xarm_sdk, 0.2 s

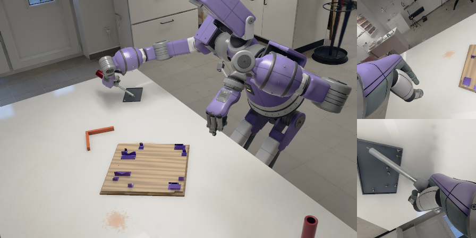R 407 -649 86, -68 -66 -32, 53 -14 -84, 0, tips 35 64 102, 20 40 65, 5 39 65, -10 37 59. L 471 330 319, 0 0 -100, -97 -25 0, 5, tips 15 -32 124, 15 -62 125, 7 -44 74, -10 -41 66. Base. Camera 1051 1084 983, -43 -72 -55, -84 54 -6
right.set_servo_cartesian([407.1, -649.5, 86.5, -110.7, 26.6, 124.6])
right.set_gripper_position(0)
right.move_thumb(34.9, 64.3, 102.1)
right.move_index(20.0, 39.7, 65.4)
right.move_middle(5.4, 39.0, 65.0)
right.move_ring(-9.8, 37.0, 58.6)
left.set_servo_cartesian([470.8, 330.5, 319.0, 180.0, 0.0, -75.3])
left.set_gripper_position(48)
left.move_thumb(15.0, -32.3, 124.2)
left.move_index(15.4, -61.6, 125.1)
left.move_middle(6.7, -43.8, 74.0)
left.move_ring(-9.8, -40.5, 66.2)
base.move(0.0, 0.0, 0.0)

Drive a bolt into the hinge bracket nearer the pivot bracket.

right.set_servo_cartesian([431.3, -634.2, 99.5, -110.9, 27.6, 127.5])
right.move_thumb(34.5, 64.5, 102.0)
right.move_index(21.1, 45.7, 58.5)
right.move_middle(5.1, 47.1, 59.2)
right.move_ring(-10.2, 43.8, 52.4)
left.set_servo_cartesian([470.8, 330.6, 319.1, 180.0, 0.0, -75.3])
left.move_thumb(15.2, -31.6, 124.1)
left.move_middle(6.7, -43.7, 74.0)
left.move_ring(-9.8, -40.6, 65.7)
base.move(-0.1, 0.1, 0.0)
